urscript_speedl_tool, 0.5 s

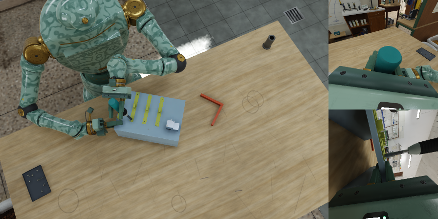R -211 1256 351, 99 -1 15, -1 -100 0, 12. L -202 1084 336, -4 35 -93, -96 23 13, 33. Base. Camera 1384, 0 95 32, 100 0 0

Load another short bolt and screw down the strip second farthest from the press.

speedl(in_tool([0.000, 0.000, 0.000, 0.00, 0.00, 0.00]), a=5) # right
rq_move(254) # right
speedl(in_tool([0.000, 0.000, 0.000, 0.00, 0.00, 0.00]), a=5) # left
rq_move(199) # left
set_base([0.000, 0.000, 0.000])
